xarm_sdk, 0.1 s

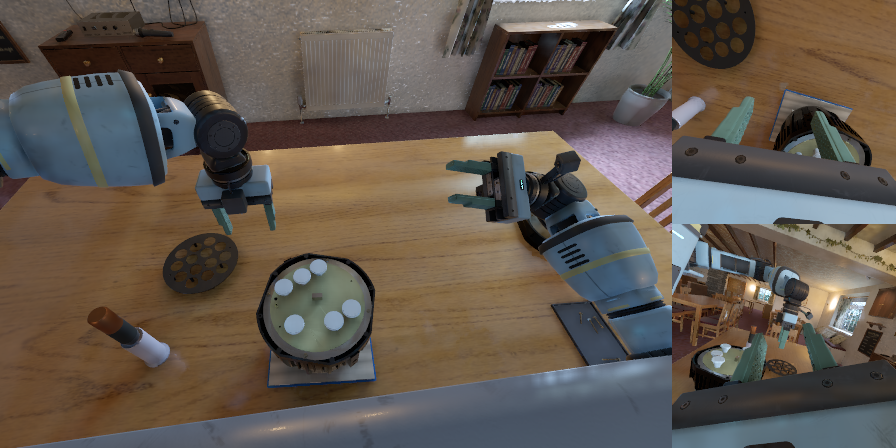R 475 -246 324, -1 97 26, 87 -12 49, 46. L 520 109 216, 0 0 -100, 0 -100 0, 72. Base. Camera 147 -9 628, 65 -8 -75, -12 -99 0
right.set_servo_cartesian([474.5, -246.4, 324.4, 62.2, -56.7, -155.8])
right.set_gripper_position(353)
left.set_servo_cartesian([520.3, 109.3, 216.4, 179.8, -0.2, 0.2])
left.set_gripper_position(553)
base.move(0.0, 0.0, 0.0)

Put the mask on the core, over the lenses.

right.set_servo_cartesian([474.6, -246.3, 324.3, 62.3, -56.8, -156.0])
left.set_servo_cartesian([535.6, 151.8, 196.4, 179.8, -0.2, 10.7])
